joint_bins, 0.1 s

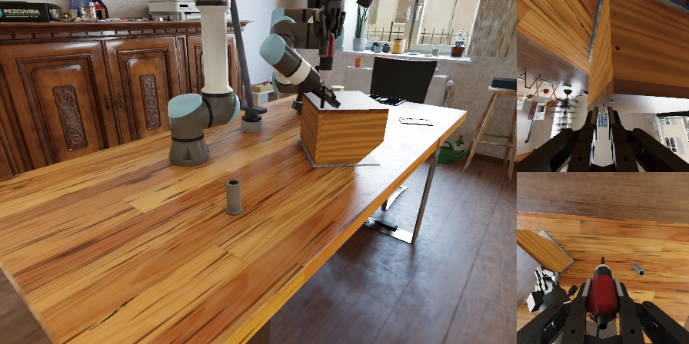R joints -8 0 79 79 90 -12, 561 -358 421, 1 0 -100, 7 -100 0, 30. L joints 56 47 47 64 135 -51, 480 -145 233, 40 68 -61, -86 50 0, 13. Camera 989 -1130 489, -58 69 -43, 76 64 1

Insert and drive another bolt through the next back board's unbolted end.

129 127 129 128 128 129 60 128 128 127 127 128 128 39
